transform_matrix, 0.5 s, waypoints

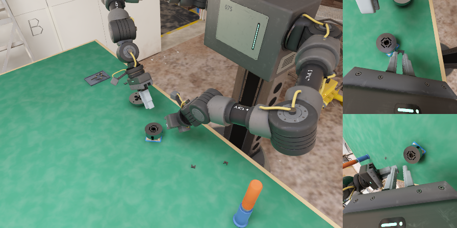R 505 -69 156, 0 58 -82, 0 -82 -58, 18. L 461 16 93, -1 -60 -80, -96 23 -16, 15. Base. Camera 885 548 827, -44 -56 -71, -78 62 0
right matrix: 1.000 0.002 0.005 0.505 -0.001 -0.818 0.575 -0.069 0.005 -0.575 -0.818 0.156; gripper: 0.018
left matrix: -0.274 -0.962 -0.013 0.461 -0.764 0.227 -0.604 0.016 0.583 -0.156 -0.797 0.093; gripper: 0.015
base: 0.000 0.000 0.000

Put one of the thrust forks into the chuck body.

right matrix: 1.000 0.003 0.007 0.505 -0.002 -0.818 0.575 -0.069 0.007 -0.575 -0.818 0.157
left matrix: -0.001 -1.000 -0.002 0.502 -0.577 0.002 -0.816 -0.030 0.816 0.000 -0.577 0.119; gripper: 0.007
